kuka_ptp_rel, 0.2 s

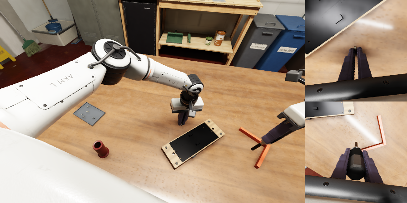R joints 91 51 -94 101 -90 87 10, 470 -256 193, 0 0 -100, 64 -77 0, 30. L joints 83 2 -122 56 -77 60 -99, 529 34 12, 0 0 -100, -47 88 0, 8. Torso joints 402. Base. Head 23 50. Camera 141 30 606, 59 25 -77, 39 -92 0

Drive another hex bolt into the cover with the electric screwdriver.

R: GRIP(20.0)
L: PTP_REL {A1 0.05, A2 0.01, A3 -0.06, A4 0.15, A5 -0.10, A6 -0.08, A7 0.17}
L: GRIP(0.0)
